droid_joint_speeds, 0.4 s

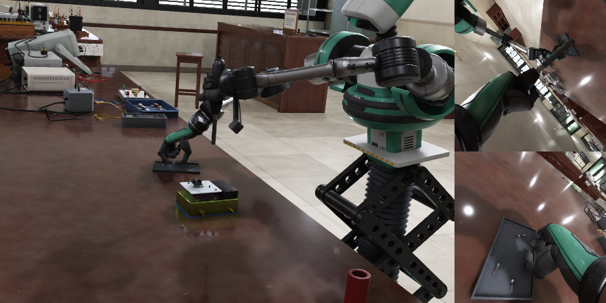R joints 57 57 -65 96 30 -66 79, 583 -320 -1, 5 3 -100, 86 -51 3, 4, tips 18 33 107, 18 61 108, 7 43 74, -10 40 66, -21 39 59. L joints 118 35 -121 76 18 51 -16, 632 0 302, 65 -75 -10, 76 63 19, 0, tips 36 -63 103, 20 -36 70, 6 -35 70, -9 -30 67, -21 -29 65. Torso joints 211. Base. Camera 1105 1400 540, -37 -89 -26, -93 36 8

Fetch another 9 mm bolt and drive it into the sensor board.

[-0.35, -0.11, 0.47, 0.01, -0.13, -0.10, -0.19, 0.96, 0.000, 0.000, 0.000, 0.000, 0.000, 0.000, 0.000, 0.000, 0.000, 0.000, 0.000, 0.000, 0.000, 0.000, 0.000, 0.01, 0.00, 0.00, 0.00, 0.00, 0.00, 0.00, 1.00, 0.000, 0.000, 0.000, 0.000, 0.000, 0.000, 0.000, 0.000, 0.000, 0.000, 0.000, 0.000, 0.000, 0.000, 0.000, -0.002, 0.000, 0.000, 0.000]
